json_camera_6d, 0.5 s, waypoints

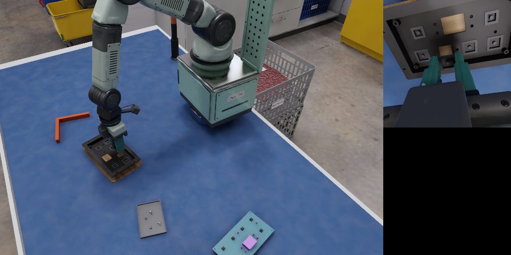R -261 65 1073, 1 72 69, -67 -51 54, 25. Camera 1602, 0 -72 -69
{"arm": {"position": [-0.261, 0.065, 1.073], "rotation": [-0.743, 0.470, -0.477, -0.669, -0.511, 0.539], "gripper": 0.025}}

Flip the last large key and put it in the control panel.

{"arm": {"position": [-0.261, 0.075, 1.078], "rotation": [-0.736, 0.474, -0.483, -0.677, -0.507, 0.534], "gripper": 0.020}}
